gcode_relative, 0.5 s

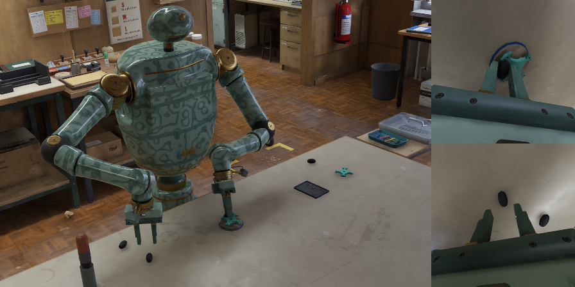R 419 -358 841, 0 0 -100, -56 -83 0, 38. L 403 -15 789, 38 -16 -91, 84 -35 41, 20. Base. Camera 1682 -1003 1797, -73 54 -41, 61 79 -4

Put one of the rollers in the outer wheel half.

T1 G91 G1 X-0.3 Y-0.1 Z-5.9
T2 G91 G1 X-0.2 Y0.2 Z-0.6 A-0.1 B-0.1 C0.0 S34.8
